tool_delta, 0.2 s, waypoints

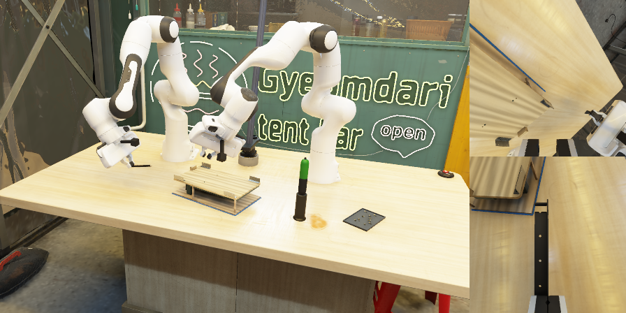R -401 595 1502, 54 83 -9, -40 17 -90, 1. L -86 504 1388, -51 85 15, -82 -43 -37, 16. Camera 717, 1 34 94, 100 -3 0

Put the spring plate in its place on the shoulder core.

R537491504501508516501 L482518494490493513500
